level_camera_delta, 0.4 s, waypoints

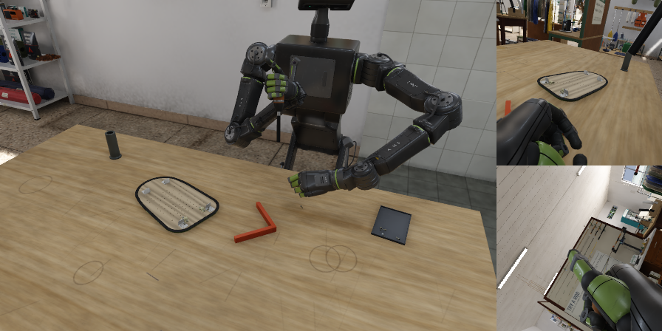R 107 316 958, 23 -42 -88, -97 -18 -17, 0, tips 66 95 80, 21 32 67, 6 29 60, -11 27 59, -29 44 73. L 158 636 902, -34 65 68, 94 16 31, 0, tips 17 -36 106, 19 -58 108, 7 -44 74, -10 -40 66, -21 -39 59. Base. Camera 728, 0 54 84, 100 0 0

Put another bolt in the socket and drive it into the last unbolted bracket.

R474510493504509500500t498500502i500501496m499504500r499503496l500501499 L504512495478500492502t500502500i499498500m500500500r500500500l500500500 B500500500
